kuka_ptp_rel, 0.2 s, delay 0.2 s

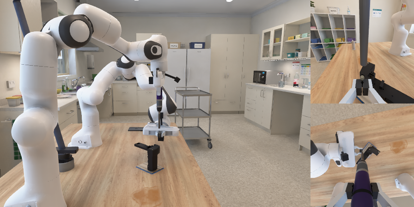R joints 13 6 31 103 -4 72 54, 500 31 391, 1 -1 -100, -18 -98 1, 30. L joints -37 47 54 127 70 56 27, 504 39 159, -17 -98 -4, -98 17 0, 2. Camera 425 -1118 524, 5 99 -16, 100 -5 0

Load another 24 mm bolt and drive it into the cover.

R: GRIP(20.8)
L: PTP_REL {A1 -0.54, A2 -1.05, A3 0.67, A4 0.45, A5 0.41, A6 0.31, A7 0.50}
L: GRIP(5.4)
